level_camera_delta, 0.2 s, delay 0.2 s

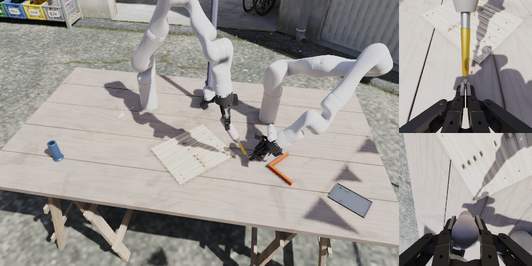R 115 790 917, 15 98 -13, -6 14 99, 35. L 244 968 894, -66 74 11, 16 0 99, 2. Camera 1017, 0 68 73, 100 0 0

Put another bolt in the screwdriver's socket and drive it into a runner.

R500499500500500500490 L495498501500500500498
